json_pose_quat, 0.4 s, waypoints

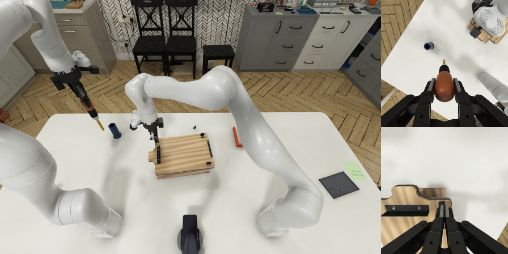R 427 169 882, 0 -3 -100, 99 13 0, 1. L 423 403 1130, -1 0 -100, -74 -67 1, 34. Camera -84 -1 1581, 63 -1 -77, -1 -100 0
{"right": {"position": [0.427, 0.169, 0.882], "rotation": [0.013, 0.661, 0.750, -0.012], "gripper": 0.001}, "left": {"position": [0.423, 0.403, 1.130], "rotation": [0.003, 0.914, -0.406, -0.005], "gripper": 0.034}}

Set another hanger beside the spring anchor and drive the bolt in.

{"right": {"position": [0.427, 0.169, 0.879], "gripper": 0.000}, "left": {"position": [0.423, 0.404, 1.130], "rotation": [0.003, 0.914, -0.406, -0.006], "gripper": 0.000}}
